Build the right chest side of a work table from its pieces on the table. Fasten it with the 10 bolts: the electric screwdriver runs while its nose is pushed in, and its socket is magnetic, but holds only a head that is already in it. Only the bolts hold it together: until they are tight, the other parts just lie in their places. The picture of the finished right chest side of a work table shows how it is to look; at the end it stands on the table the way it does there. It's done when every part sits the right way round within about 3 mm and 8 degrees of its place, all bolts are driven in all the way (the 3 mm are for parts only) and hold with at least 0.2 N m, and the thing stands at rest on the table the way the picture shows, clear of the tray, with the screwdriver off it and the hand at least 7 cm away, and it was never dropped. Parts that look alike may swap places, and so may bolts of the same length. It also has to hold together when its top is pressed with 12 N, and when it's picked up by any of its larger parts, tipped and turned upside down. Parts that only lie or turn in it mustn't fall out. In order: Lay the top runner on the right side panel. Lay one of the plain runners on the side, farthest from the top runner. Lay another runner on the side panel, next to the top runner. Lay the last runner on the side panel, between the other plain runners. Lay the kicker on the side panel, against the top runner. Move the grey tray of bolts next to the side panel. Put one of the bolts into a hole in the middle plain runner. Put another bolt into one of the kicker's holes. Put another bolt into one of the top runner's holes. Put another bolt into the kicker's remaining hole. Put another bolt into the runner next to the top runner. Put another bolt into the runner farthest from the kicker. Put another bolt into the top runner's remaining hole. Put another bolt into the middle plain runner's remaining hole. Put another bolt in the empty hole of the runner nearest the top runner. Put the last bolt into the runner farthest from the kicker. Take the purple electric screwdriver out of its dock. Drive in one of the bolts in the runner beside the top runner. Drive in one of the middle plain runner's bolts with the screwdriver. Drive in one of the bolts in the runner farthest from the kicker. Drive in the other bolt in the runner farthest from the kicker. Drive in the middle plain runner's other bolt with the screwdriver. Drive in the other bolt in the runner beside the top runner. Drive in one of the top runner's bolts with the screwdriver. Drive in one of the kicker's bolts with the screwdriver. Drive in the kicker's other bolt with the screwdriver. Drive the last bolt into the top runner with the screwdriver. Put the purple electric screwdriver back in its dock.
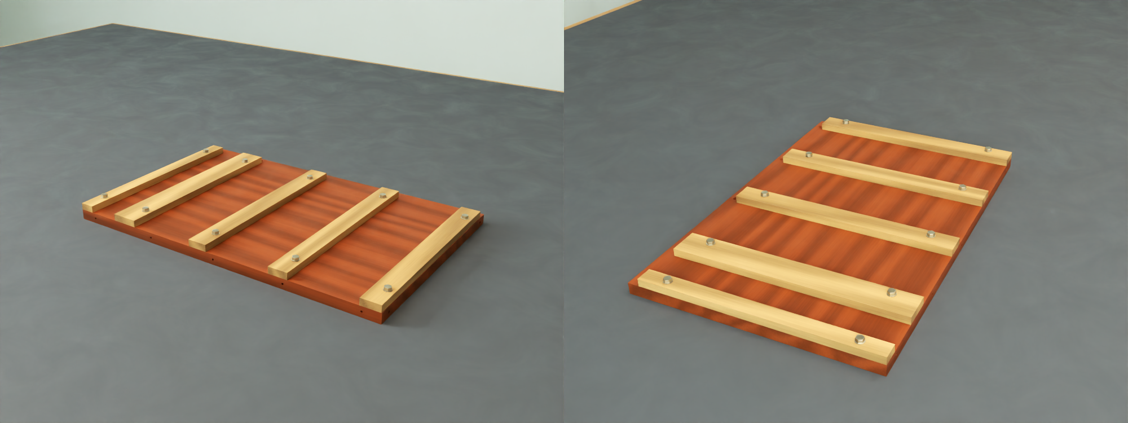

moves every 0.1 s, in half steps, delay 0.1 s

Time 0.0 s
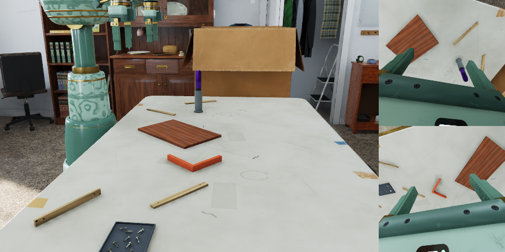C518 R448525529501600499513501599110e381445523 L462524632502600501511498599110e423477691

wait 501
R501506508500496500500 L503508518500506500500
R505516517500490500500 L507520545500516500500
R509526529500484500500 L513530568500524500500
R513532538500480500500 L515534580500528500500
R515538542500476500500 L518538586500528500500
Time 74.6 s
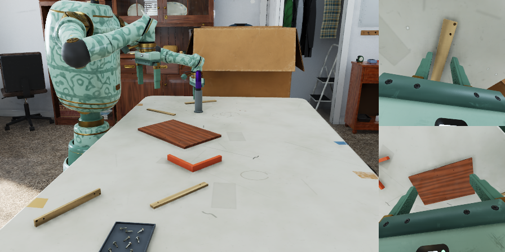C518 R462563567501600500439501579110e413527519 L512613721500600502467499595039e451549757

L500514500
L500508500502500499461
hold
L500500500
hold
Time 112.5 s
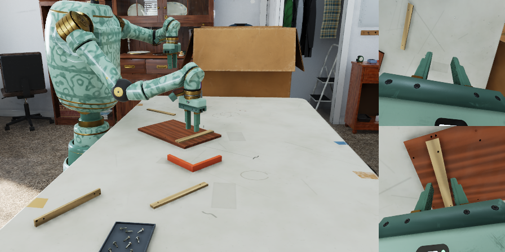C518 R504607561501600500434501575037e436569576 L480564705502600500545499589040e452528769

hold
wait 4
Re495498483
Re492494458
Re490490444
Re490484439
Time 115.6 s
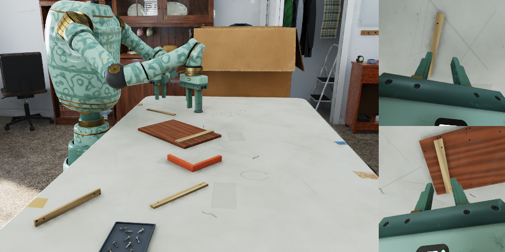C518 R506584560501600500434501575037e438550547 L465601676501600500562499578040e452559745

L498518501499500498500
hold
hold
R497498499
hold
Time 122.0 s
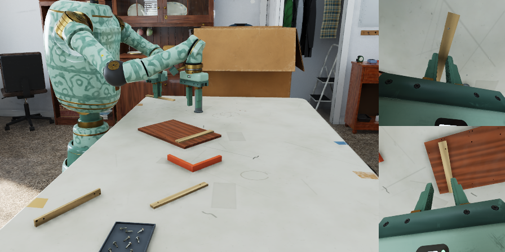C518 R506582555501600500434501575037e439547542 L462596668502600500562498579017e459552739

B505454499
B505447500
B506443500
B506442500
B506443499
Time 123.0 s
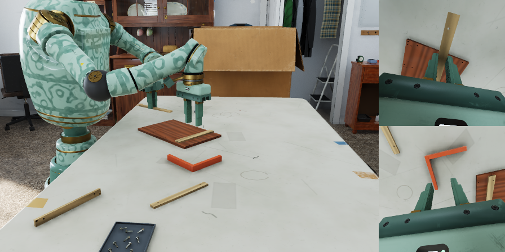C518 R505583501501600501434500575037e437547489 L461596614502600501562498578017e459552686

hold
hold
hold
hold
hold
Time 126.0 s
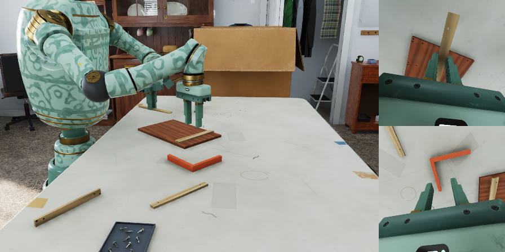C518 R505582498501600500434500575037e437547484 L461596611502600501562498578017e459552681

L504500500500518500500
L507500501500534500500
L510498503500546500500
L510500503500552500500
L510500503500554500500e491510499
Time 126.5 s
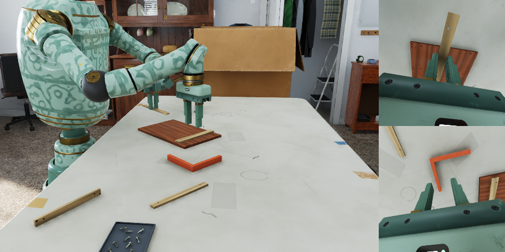C518 R505582498501600500434501575037e437547484 L463596611502600500581498558017e458552681

L510500503499554498500
L510500503499554498500
L512500502500554500500
L512502502500554500500
L512502502500554500500e493512499
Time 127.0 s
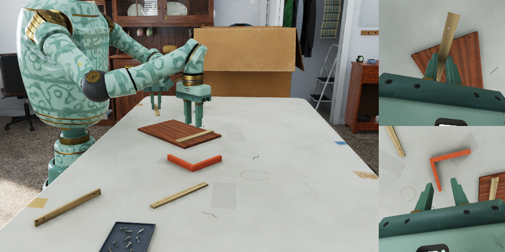C518 R505582498501600500434500575037e437547484 L467596611502600499599499510017e457554681

L510500504500554500500
L510498503500554500500
L510500503500554500500
L510502503500554500500e492512497
L512504502499554498500
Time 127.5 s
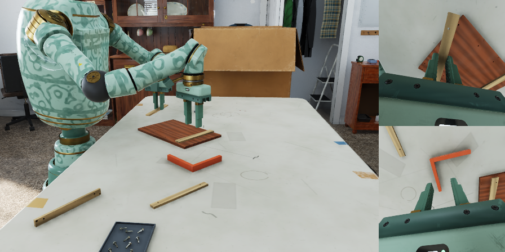C518 R505582498501600500434501575037e437547484 L470597611500600498592499460017e456556681

L512510502499552498500
L507522501502546499500
L504534500502536499500
L503538501500520500500e471530492
L503534501
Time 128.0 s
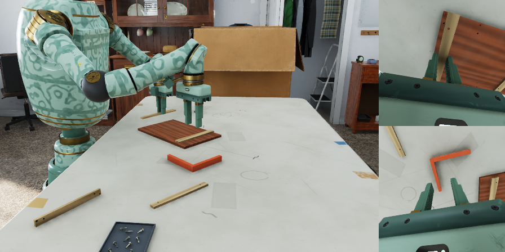C518 R505582498501600500434501575037e437547484 L472603611499600499568499427017e452561680

L500520500499500498500
hold
hold
L498498501
hold
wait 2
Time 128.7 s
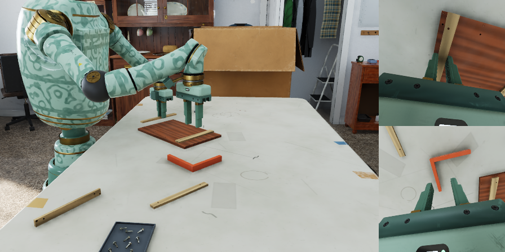C518 R505582498501600500434501575037e437547484 L472606611500600498567499426017e448564679

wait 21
L498502501
L495508504
L495512509500502500500
L493514509
L492516507
L495516504
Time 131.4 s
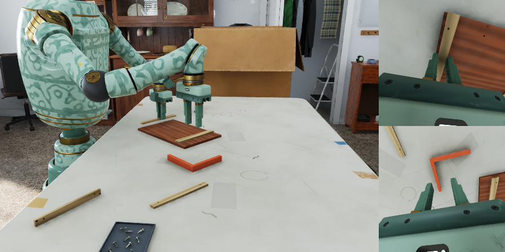C518 R505582498501600500434500575037e437547484 L471609612500600498567499426017e446565680

L499514503
L500510500
L500508500
L498506501
L498506501
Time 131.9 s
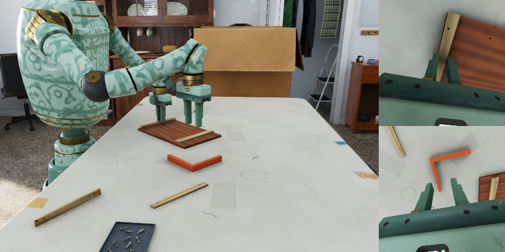C518 R505582498501600500434500575037e437547484 L471612613500600498567499426017e444567681

L498506501
hold
L498504501
hold
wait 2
Le542456519
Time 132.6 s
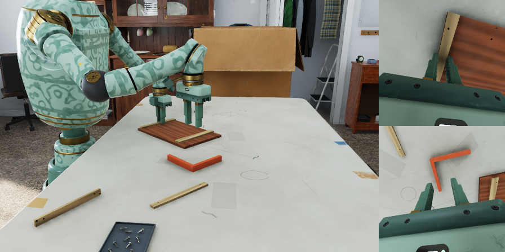C518 R505582498501600500434501575037e437547484 L471613613500600498567498426017e444567681

hold
hold
hold
hold
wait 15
L498502501499500503515
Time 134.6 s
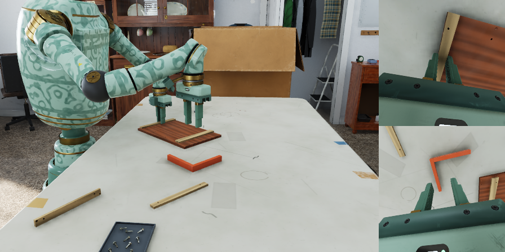C518 R505582498501600500434501575037e437547484 L471613613500600498567498426017e449561683

L500502500499500503513
L500496500500500500500
hold
hold
hold
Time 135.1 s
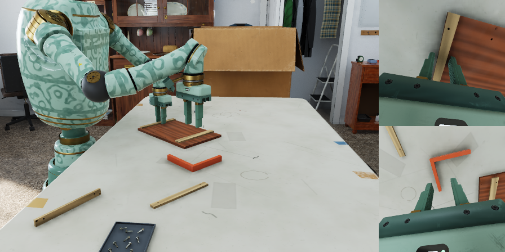C518 R505582498501600500434501575037e437547484 L471613613500600498567499426030e449561683

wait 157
R499500498500500500503 L500498500
R496506480 L500478500
R492516454 L500452504
R489524429500502500500 L503432518500494500500
R486526417 L506426532500488500500
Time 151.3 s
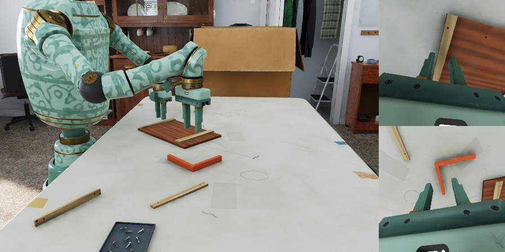C518 R504585492501600501434500576040e436548483 L471606614500600498567498426030e451559684

R484528412 L510436552500484500500
R484530412 L514450566501480502500
R484532412499502498500e480506489 L513460575501476502500
R483530410 L513464581501474502500
R481530411 L513466581500474500500
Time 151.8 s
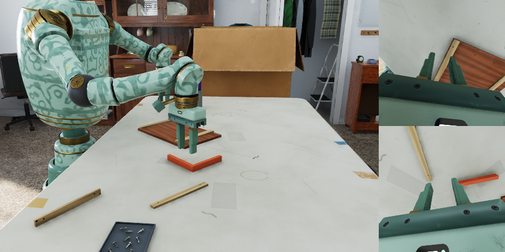C518 R499593468501600501435500576040e429549478 L475592630500600497579498439030e452546697

R484528412497502499500 L514466576502476499500e463460554
R485530420 L514468572503478501500
R484532429 L513470568501478502500
R489538453 L511474558500482500500
R495540478 L507480545500488500500
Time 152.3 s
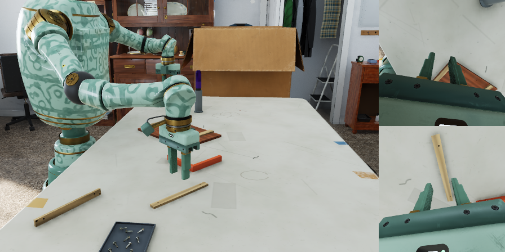C518 R494602446501600501436500577040e428547475 L479583650501600498591498458030e442534712

R500528494 L506488526500492500500
hold
hold
hold
L498500501
hold
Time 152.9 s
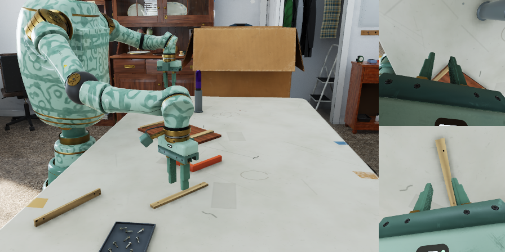C518 R494607445502600500436501577040e429547476 L480581654501600498593498463030e439530715

R500500500
hold
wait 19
R499502503500500500492
R494512507
R490524513
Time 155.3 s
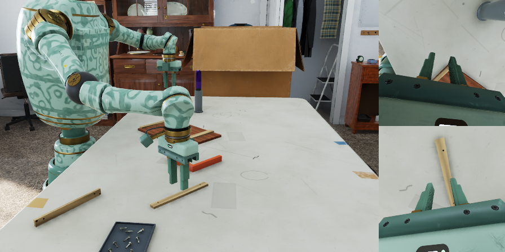C518 R494608445502600500436501577032e429547476 L480581654501600498593498463030e439530715

R488532513501500502500
R492530512
R494524507
R498518501
R500514500
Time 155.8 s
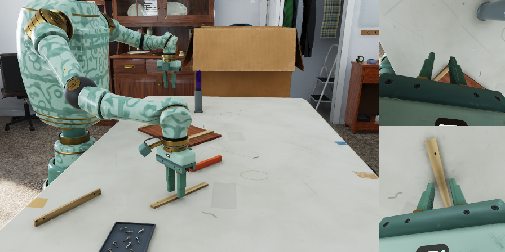C518 R492615448501600500436500577032e427550477 L480581654501600498593498462030e439530715

R500508500500500500468
hold
hold
R498500501
hold
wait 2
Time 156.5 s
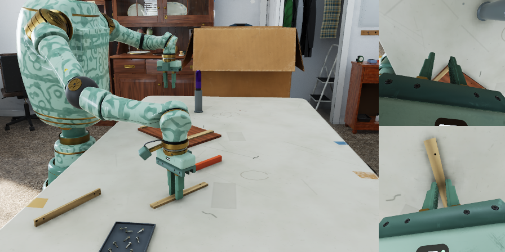C518 R492617448501600500436500577016e428551478 L480581654501600498593498463030e439530715

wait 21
R500496500
R498474501
R500446504
R499430524e480506489
R498428548500500500500
R496450571
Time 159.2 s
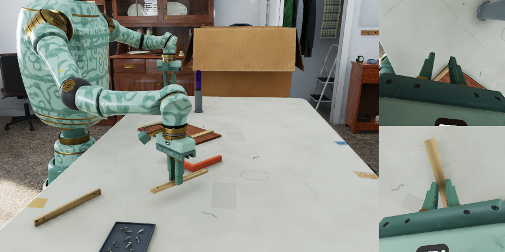C518 R492605451501600499436501577016e425551476 L480581654501600498593498462030e439530715

R495476588
R494494597
R492496598
R495496599
R498496602
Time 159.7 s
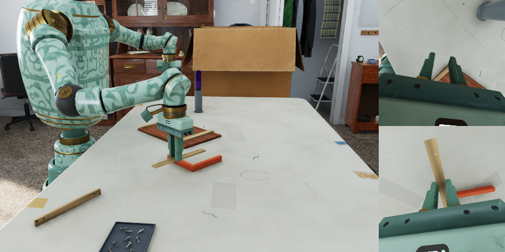C518 R491600475501600499436502577016e420556477 L480581654501600498593498462030e439530715

R498496600501498502500e512516525
R495496599
R497498598
R498498596
R499500598e522512534
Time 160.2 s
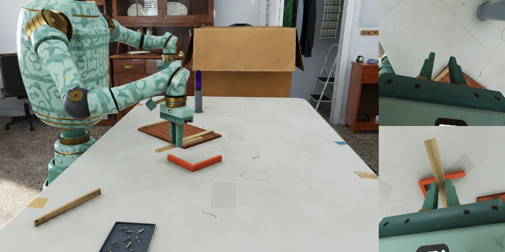C518 R491599502500600499435501576016e423559482 L480581654501600498593498463030e439530715

R499500598502498499500
R499500598
R496498597e526508543
R496498597
R499498598
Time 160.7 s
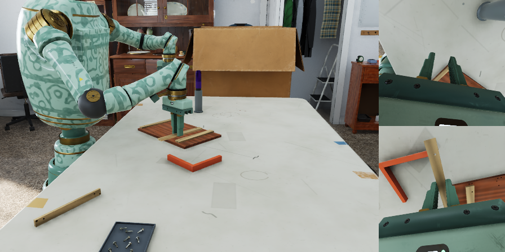C518 R491599528501600499435501576016e431562492 L480581654501600498593498463030e439530715

R499496598e533504556
R497494598
R495494599
R492494598500498500500e526500565
R492496598
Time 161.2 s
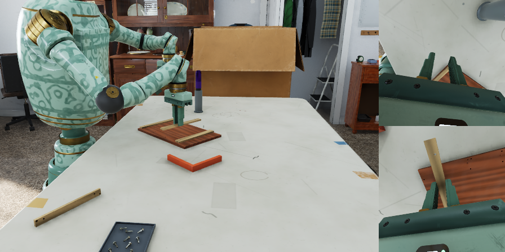C518 R491599555500600499435501576016e440562507 L480581654501600498593498462030e439530715

R493500595
R496512581
R498528564
R498540538
R499540513
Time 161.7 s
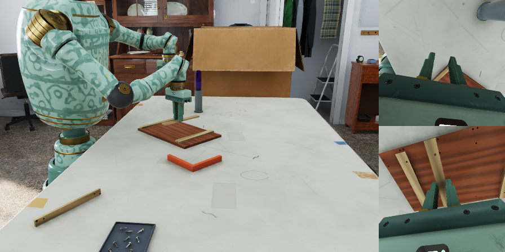C518 R490603577500600499434501575016e444562524 L480581654501600498593498462030e439530715

R500526500
Re491510504
hold
R498500501
hold
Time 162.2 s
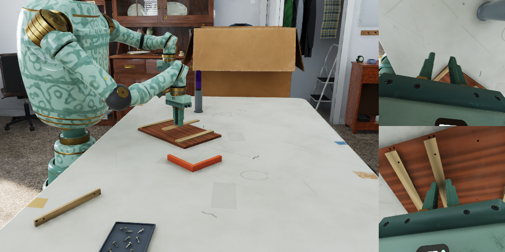C518 R490607577501600499434501575016e441565527 L480581654501600498593498463030e439530715

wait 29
R499500498
R499510498
R500522500502500499500
R500524500
R500520500
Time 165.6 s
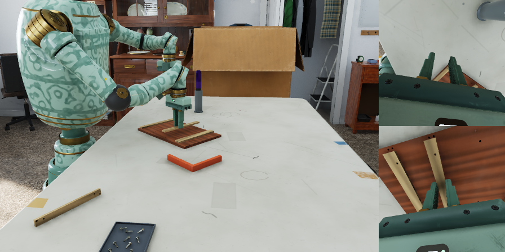C518 R490610577500600500434501575016e441566527 L480581654501600498593498463030e439530715

R500514500
R498510501
R498508501
R499506498
R500504500
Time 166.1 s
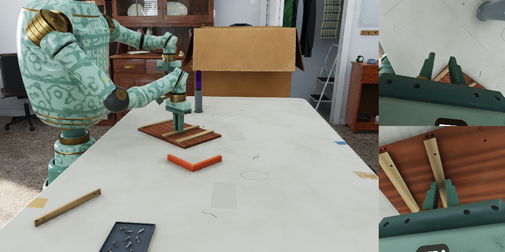C518 R490614577501600500434501575016e440567527 L480581654501600498593498462030e439530715

R500506500
hold
R499504498
hold
hold
Re506492489
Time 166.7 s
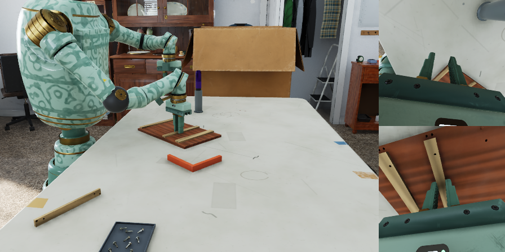C518 R490614577501600500434500575016e439567527 L480581654501600498593498463030e439530715

hold
hold
hold
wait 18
R499504498500500500515
R499502498500500500513
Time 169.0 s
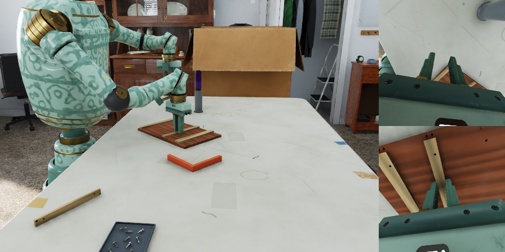C518 R490614577501600500434500575016e440566526 L480581654501600498593498462030e439530715

hold
R500496500
hold
hold
hold
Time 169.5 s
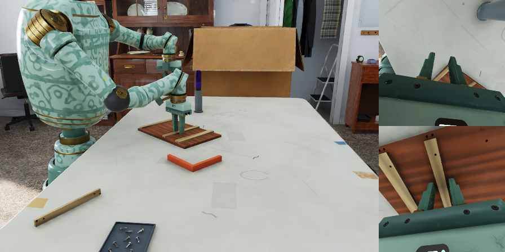C518 R490615577501600500434500575029e440566526 L480581654501600498593498462030e439530715

hold
R498500501
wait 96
R499490498
R498464496
R492440486
R480438461500498500500
